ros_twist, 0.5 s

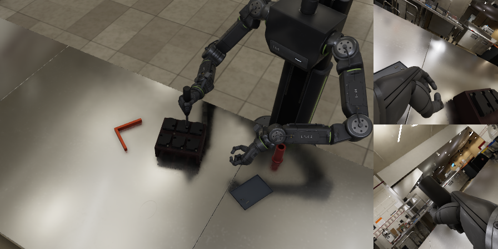R 648 -83 264, 57 82 7, 81 -57 13, 0, tips 30 55 85, 17 30 59, 5 29 59, -7 25 56, -18 25 53. L 603 101 104, 31 -83 -46, -81 -49 33, 2, tips 15 -29 90, 15 -50 92, 6 -37 62, -8 -33 55, -18 -32 50. Base. Camera 1339 598 1326, -45 -46 -76, -71 71 0

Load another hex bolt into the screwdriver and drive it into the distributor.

right_twist: {linear: {x: 0.000, y: 0.000, z: -0.026}, angular: {x: 0.00, y: 0.00, z: 0.00}}
right_gripper: {position: 0.000}
right_thumb: {thumb_x: 0.000, thumb_y: 0.000, thumb_z: 0.000}
right_index: {index_x: 0.000, index_y: 0.000, index_z: 0.000}
right_middle: {middle_x: 0.000, middle_y: 0.000, middle_z: 0.000}
right_ring: {ring_x: 0.000, ring_y: 0.000, ring_z: 0.000}
right_little: {little_x: 0.000, little_y: 0.000, little_z: 0.000}
left_twist: {linear: {x: 0.000, y: 0.000, z: 0.000}, angular: {x: 0.00, y: 0.00, z: 0.00}}
left_gripper: {position: 0.002}
left_thumb: {thumb_x: 0.000, thumb_y: 0.000, thumb_z: 0.000}
left_index: {index_x: 0.000, index_y: 0.000, index_z: 0.000}
left_middle: {middle_x: 0.000, middle_y: 0.000, middle_z: 0.000}
left_ring: {ring_x: 0.000, ring_y: 0.000, ring_z: 0.000}
left_little: {little_x: 0.000, little_y: 0.000, little_z: 0.000}
cmd_vel: {linear: {x: 0.000, y: 0.000}, angular: {z: 0.000}}
